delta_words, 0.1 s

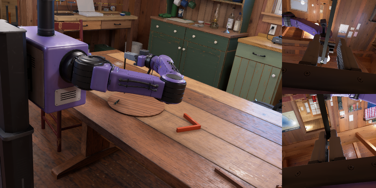R -22 370 1368, -82 3 58, -58 0 -82, 9. L -87 470 1414, 82 2 -57, 57 2 82, 36. Base. Camera 639, 5 38 92, 99 -12 0

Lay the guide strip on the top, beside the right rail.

R left 3 up 1 away 2 tipaway 1 tipleft 1 close 9 L up 2 tipright 1 B500500500
